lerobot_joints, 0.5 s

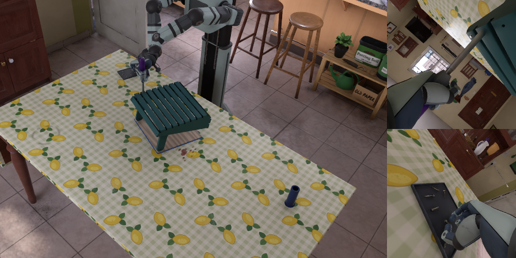R joints 98 -13 19 83 56 -18 88, 466 -195 3, -1 0 -100, 2 -100 0, 1, tips 14 29 91, 15 50 92, 6 36 62, -8 34 55. L joints 109 -7 27 56 47 32 -83, 753 196 296, 50 86 -13, -85 51 10, 0, tips 29 -52 87, 16 -30 59, 5 -29 58, -8 -26 55. Torso joints 745. Base. Camera 1823 1338 1449, -58 -44 -69, -65 75 7
{"right_j1.pos": 98.4, "right_j2.pos": -12.6, "right_j3.pos": 19.1, "right_j4.pos": 82.5, "right_j5.pos": 56.1, "right_j6.pos": -17.8, "right_j7.pos": 88.1, "right_grip.pos": 2, "right_thumb_x.pos": 14.4, "right_thumb_y.pos": 29.1, "right_thumb_z.pos": 90.5, "right_index_x.pos": 15.3, "right_index_y.pos": 50.0, "right_index_z.pos": 91.7, "right_middle_x.pos": 5.5, "right_middle_y.pos": 36.4, "right_middle_z.pos": 61.8, "right_ring_x.pos": -8.3, "right_ring_y.pos": 34.2, "right_ring_z.pos": 55.1, "left_j1.pos": 109.0, "left_j2.pos": -6.8, "left_j3.pos": 27.2, "left_j4.pos": 56.3, "left_j5.pos": 47.4, "left_j6.pos": 31.8, "left_j7.pos": -83.0, "left_grip.pos": 0, "left_thumb_x.pos": 29.3, "left_thumb_y.pos": -52.2, "left_thumb_z.pos": 86.9, "left_index_x.pos": 16.4, "left_index_y.pos": -29.8, "left_index_z.pos": 59.1, "left_middle_x.pos": 4.5, "left_middle_y.pos": -29.0, "left_middle_z.pos": 58.5, "left_ring_x.pos": -7.7, "left_ring_y.pos": -26.3, "left_ring_z.pos": 54.7, "t1.pos": 744.9, "forward.pos": 0.0, "left.pos": 0.0, "turn_left.pos": 0.0}

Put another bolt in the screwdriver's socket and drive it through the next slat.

{"right_j1.pos": 97.3, "right_j2.pos": -12.9, "right_j3.pos": 18.6, "right_j4.pos": 81.1, "right_j5.pos": 55.9, "right_j6.pos": -18.0, "right_j7.pos": 87.7, "right_grip.pos": 2, "right_thumb_x.pos": 14.4, "right_thumb_y.pos": 29.2, "right_thumb_z.pos": 90.6, "right_index_x.pos": 15.3, "right_index_y.pos": 49.8, "right_index_z.pos": 91.7, "right_middle_x.pos": 5.5, "right_middle_y.pos": 36.4, "right_middle_z.pos": 62.0, "right_ring_x.pos": -8.3, "right_ring_y.pos": 34.2, "right_ring_z.pos": 55.2, "left_j1.pos": 108.3, "left_j2.pos": -7.1, "left_j3.pos": 27.0, "left_j4.pos": 55.8, "left_j5.pos": 47.3, "left_j6.pos": 31.9, "left_j7.pos": -83.2, "left_grip.pos": 0, "left_thumb_x.pos": 28.5, "left_thumb_y.pos": -53.9, "left_thumb_z.pos": 86.0, "left_index_x.pos": 18.4, "left_index_y.pos": -37.8, "left_index_z.pos": 47.1, "left_middle_x.pos": 4.6, "left_middle_y.pos": -38.1, "left_middle_z.pos": 48.7, "left_ring_x.pos": -8.3, "left_ring_y.pos": -35.1, "left_ring_z.pos": 44.4, "t1.pos": 744.6, "forward.pos": 0.1, "left.pos": 0.1, "turn_left.pos": 0.0}
